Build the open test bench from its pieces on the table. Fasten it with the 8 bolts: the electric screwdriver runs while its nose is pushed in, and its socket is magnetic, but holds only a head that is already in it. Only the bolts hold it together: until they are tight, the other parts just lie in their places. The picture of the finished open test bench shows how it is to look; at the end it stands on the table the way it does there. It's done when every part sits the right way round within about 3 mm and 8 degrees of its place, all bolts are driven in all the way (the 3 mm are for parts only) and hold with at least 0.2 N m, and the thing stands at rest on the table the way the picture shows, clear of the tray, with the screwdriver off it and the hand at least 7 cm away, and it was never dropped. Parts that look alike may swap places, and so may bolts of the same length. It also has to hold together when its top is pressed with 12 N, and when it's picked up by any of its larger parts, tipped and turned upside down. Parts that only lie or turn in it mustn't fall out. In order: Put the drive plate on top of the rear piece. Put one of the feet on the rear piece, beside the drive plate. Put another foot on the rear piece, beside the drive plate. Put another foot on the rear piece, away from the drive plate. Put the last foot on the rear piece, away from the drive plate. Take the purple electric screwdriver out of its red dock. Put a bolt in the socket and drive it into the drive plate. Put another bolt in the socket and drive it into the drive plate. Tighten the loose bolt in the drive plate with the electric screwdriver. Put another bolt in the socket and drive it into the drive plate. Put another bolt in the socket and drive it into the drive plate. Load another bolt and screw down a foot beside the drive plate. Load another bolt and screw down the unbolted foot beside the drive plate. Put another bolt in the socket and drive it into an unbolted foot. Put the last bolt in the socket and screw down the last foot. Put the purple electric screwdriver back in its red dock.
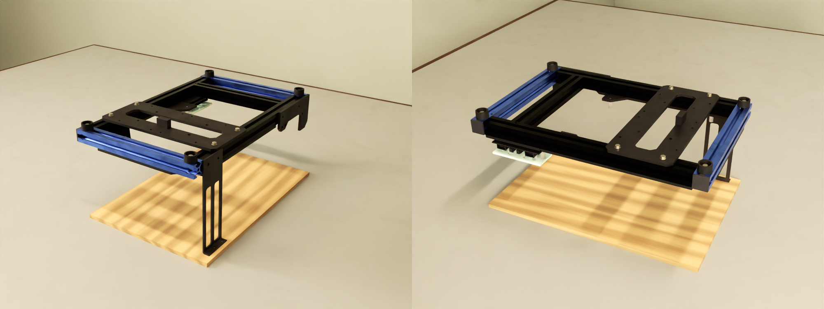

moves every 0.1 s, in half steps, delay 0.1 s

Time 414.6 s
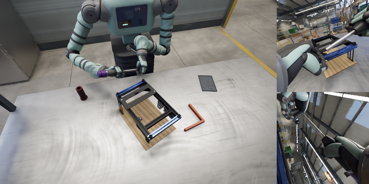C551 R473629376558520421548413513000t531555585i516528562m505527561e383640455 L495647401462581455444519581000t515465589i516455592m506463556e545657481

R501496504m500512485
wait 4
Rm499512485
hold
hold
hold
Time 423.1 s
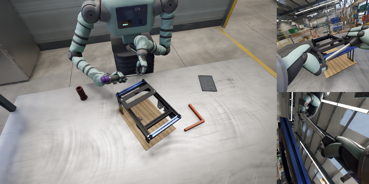C551 R476637375563506422540412526000t531555585i516528562m505527561e387643452 L496647401462581455444519581000t515466589i516455592m506463556e545657481

R500502500521508514500
R497504503529510518500m499512485
R497506505526512517500
R497504505524510515500
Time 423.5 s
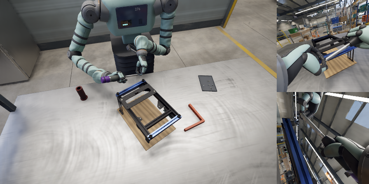C551 R475639375558522421549413511000t531555585i516528562m504527561e386642454 L495647401462581455444519581000t515466589i516455592m506463556e545657481

R499502504517506511500 Li500502499
R500498502505502503500
R502494502493498497500
R505490503486496493500
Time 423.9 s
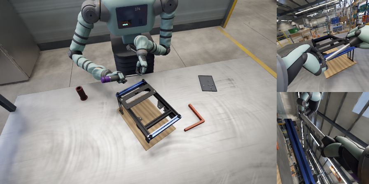C551 R474640375554531422553415502000t531555585i516528562m504527561e386643457 L496647401462581455444519581000t515466589i516455592m506463556e545657481

R505490503484494491500
R505488503481492490500m501512485
R505488503479492488500
R505490503479492488500
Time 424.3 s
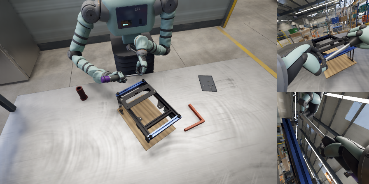C551 R475638375560516421546413517000t531555585i516528562m505527561e386643454 L495647401462581455444519581000t515466589i516455592m506463556e545657481

R505490503484492491500
R500494500498498498500
R496496499512504506500
R491498498517506511500
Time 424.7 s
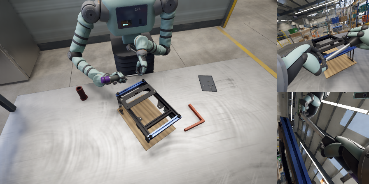C551 R475637375563508422541412524000t531555585i516528562m505527561e388643452 L496647401462581455444519581000t515466589i516455592m506463556e545657481

R489500498517508511500
R491496498510504508500
R494492499
R496484501
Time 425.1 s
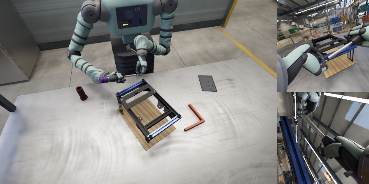C551 R473638374559519422547413515000t531555585i516528562m505527561e385642454 L495647401462581455444519581000t515466589i516455592m506463556e545657481

R499474506
R503464512i503509484m499513486
R505462513
R505468511
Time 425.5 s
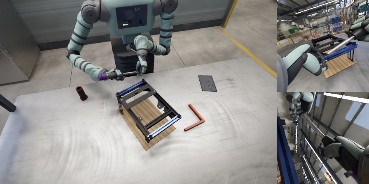C551 R473632375559519422547413515000t531555585i517528562m504527561e384641454 L495647401462581455444519581000t515466589i516455592m506463556e545657481

R504478507
R503486505
Rm500512485
Ri502509483
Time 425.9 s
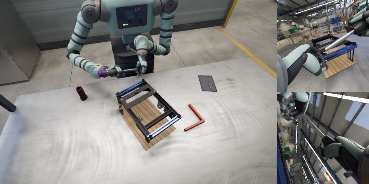C551 R473629376559519422547413515000t531555585i517528562m504527562e383640454 L495647401462581455444519581000t515466589i516455592m506463556e545657481

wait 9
Ri501509484m501512485
hold
hold
hold
hold
Rm500512485
hold
hold
hold
hold
Rm499512485
hold
hold
Ri502509483
Rt497504498
hold
hold
Lt500498499
R498494500 L509498504500500498500
R494492499m501512485 L522502507501502496500
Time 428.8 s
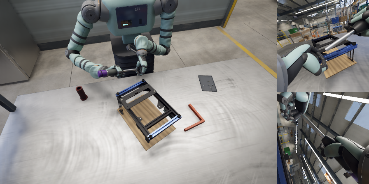C551 R473629376559519422547413515000t530555585i516528562m504527561e383640454 L495647401462581455444519581000t515466589i516455592m506463556e545657481

R489488498499500504500 L539504510505504495500
R486482501494498508500 L558506514508506492500e545500510
R484476503488494511500 L576508518510508490500e570494509
R487474507485490516500 L586508518511510487500
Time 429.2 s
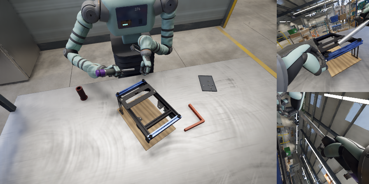C551 R471627376559518421549414517000t530555585i516528562m505527561e380638453 L504648403464584459447518583000t515466589i516455592m506463556e552657483

R488472511482488518500 L590508519511510487500e572488521
R487472513480488521500t498504498 L590508519511512487500
R487472515480488521500 L593510520513512485500
R489474513480488519500i503509484 L593510520511510485500e578472528
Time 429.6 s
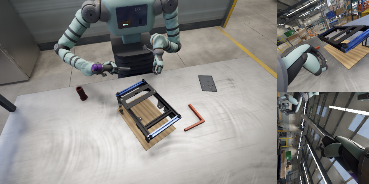C551 R467621377563516424557425532000t530555586i516528562m505527561e372626448 L523651407469590469456516589000t515466589i516455592m506463556e569654488

R489476513480488519500 L590512519511510485500
R489478513480488521500m499512485 L592512518511510485500
R489480513478490521500 L590512519511510485500
R489482515478490519500t498505497 L590512519509510484500e574444539
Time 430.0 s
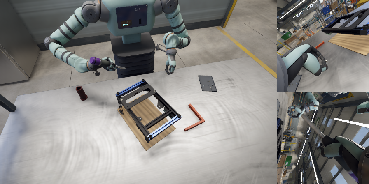C551 R465616379568514428564440548000t531555586i517528562m505527561e365613444 L544654411478595479465512593000t515466589i516455592m506463556e586647495

R487482515480488519500 L590516519509510484500
R487482513480488521500i502509484 L590518519509510484500
R489484513480488521500 L589520521509510484500
R489488513482488520500 L587520522509510484500
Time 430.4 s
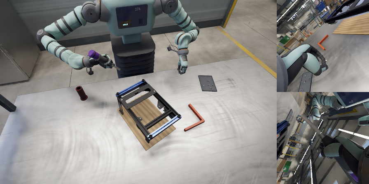C551 R462613382571512431567460562000t531555585i517528562m504527561e362602443 L565658415488598487475509596000t515466589i516455592m506463556e601634504

R487488513482488520500 L586520520507510484500
R487488513480488519500 L586522518507510484500
R487490513480488519500m500512485 L586526518506510482500
R487492513480488521500 L586528518506510482500
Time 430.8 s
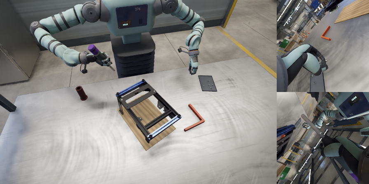C551 R460610385576513436565480573000t531555585i517528562m504527561e360591442 L584663419499600494484506598000t515466589i516455592m506463556e608622513

R487492513480488521500 L582532520507510484500
R489492513480488521500 L580538519505508485500
R489494513480488521500 L573544516503508485500
R488494511482490518500i501509483 L563548517503508487500
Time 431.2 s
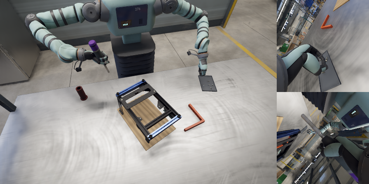C551 R457609387579515441560502580000t531555585i517528562m504527561e359582442 L604671423511599498492503600000t515466589i516455592m506463556e612614517

R490494510485492516500 L548546514504506489500
R492496510490494510500 L531536509
R495496505494496508500 L516520507499502496500
R497496503m501512485 L505506505
